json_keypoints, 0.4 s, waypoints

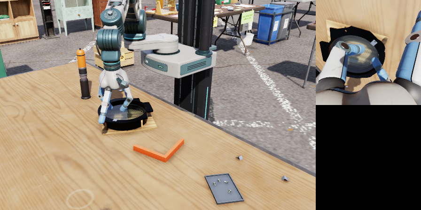R 548 260 859, -5 -4 -100, 55 -84 0, 30, tips 0 -25 158, 124 0 138, 0 25 157, -124 0 138. Base. Camera 1060 1098 1354, -58 -68 -45, -76 65 0
{"arm": {"points": [553.4, 264.6, 978.7, 534.0, 281.4, 858.8, 561.6, 239.4, 859.0], "thumb": [0.0, -24.7, 157.8], "index": [124.0, 0.0, 138.1], "middle": [0.0, 24.6, 157.5], "ring": [-123.6, 0.0, 138.2]}, "base": [0.0, 0.0, 0.000]}

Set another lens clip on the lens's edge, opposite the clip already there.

{"arm": {"points": [552.1, 264.7, 979.3, 532.9, 281.4, 859.4, 560.5, 239.4, 859.6], "thumb": [0.0, -25.4, 157.5], "index": [123.3, 0.0, 138.3], "middle": [0.0, 24.6, 157.8], "ring": [-123.6, 0.0, 138.1]}, "base": [-65.9, 0.0, -0.001]}
